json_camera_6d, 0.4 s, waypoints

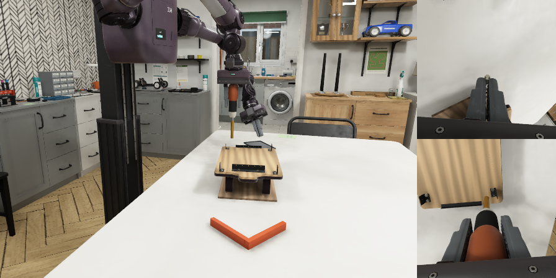R 87 -125 1078, -1 97 23, -99 -4 12, 35. L 222 -23 1295, 22 90 -37, 84 -37 -40, 2. Base. Camera 395, 1 -97 -25
{"right": {"position": [0.087, -0.125, 1.078], "rotation": [-0.130, 0.230, -0.964, -0.992, -0.036, 0.125], "gripper": 0.035}, "left": {"position": [0.222, -0.023, 1.295], "rotation": [0.501, 0.219, 0.837, 0.836, -0.373, -0.403], "gripper": 0.002}, "base": [0.000, 0.000, 0.000]}

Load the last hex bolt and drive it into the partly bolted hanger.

{"right": {"position": [0.087, -0.126, 1.078], "rotation": [-0.130, 0.230, -0.964, -0.992, -0.035, 0.125], "gripper": 0.000}, "left": {"position": [0.206, -0.023, 1.272], "rotation": [0.804, 0.082, 0.589, 0.536, -0.529, -0.658], "gripper": 0.000}, "base": [0.000, 0.000, 0.000]}
